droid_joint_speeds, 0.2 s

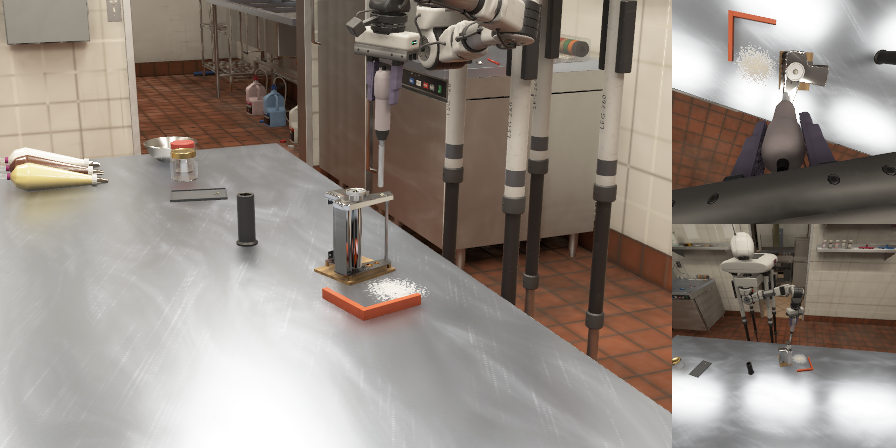R joints -93 103 76 77 75 105 156, 596 445 364, 4 -7 -100, 58 -81 8, 35. Torso joints 671. Base. Camera 1280 1997 648, -34 -89 -30, -93 36 -1

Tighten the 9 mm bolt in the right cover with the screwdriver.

[-0.09, 0.16, 0.18, 0.18, -0.08, -0.20, -0.53, 0.77, 0.016, 0.000, 0.000, 0.00]
